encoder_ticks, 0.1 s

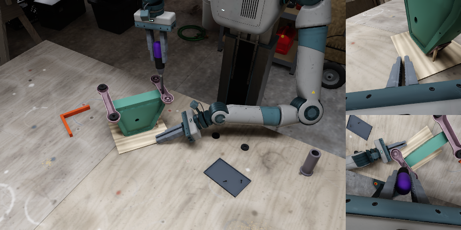R joints 100 39 -87 121 -79 89 -107, 497 -131 341, 1 9 -100, 16 -98 -8, 32. L joints 23 22 -58 101 -160 32 12, 584 -81 21, 56 -69 -46, -78 -63 0, 8. Torso joints 755. Base. Camera 1266 411 976, -61 -38 -70, -53 84 0
3182,2489,1053,3419,1152,3056,830,32,2307,2297,1392,3195,228,2416,2185,8,755,0,0,2048

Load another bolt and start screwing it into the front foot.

3188,2482,1048,3426,1145,3064,842,23,2313,2290,1377,3168,233,2450,2182,9,753,0,0,2048
